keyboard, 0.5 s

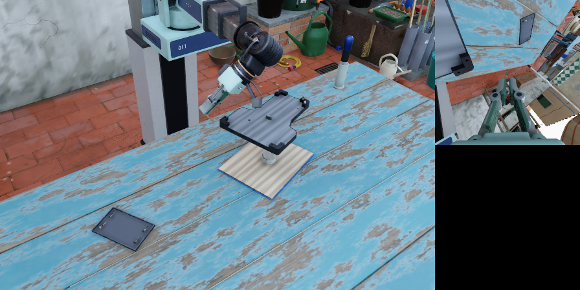R -29 618 889, -69 71 -15, -41 -55 -72, 6. Base. Camera 878, 0 65 76, 100 0 0

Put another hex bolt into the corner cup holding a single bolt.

> d63 r6 w44 i7 q15 j13 x6
